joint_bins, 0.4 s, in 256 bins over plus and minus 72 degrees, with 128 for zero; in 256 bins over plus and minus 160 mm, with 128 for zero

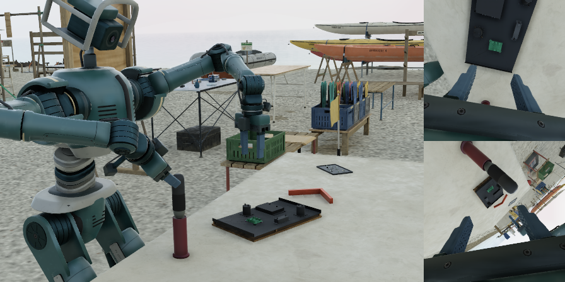R joints 115 73 -122 114 -33 54 142, 389 -184 1043, -2 82 -57, -79 34 51, 75. L joints 120 47 -124 106 -72 76 116, 446 234 1005, -1 1 -100, 91 -41 -1, 58. Torso joints 407. Base. Camera 1066 -1271 1379, -44 87 -20, 90 45 -3

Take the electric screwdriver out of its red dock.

140 105 129 143 91 127 127 174 128 128 128 128 128 128 128 134 127 128 128 128
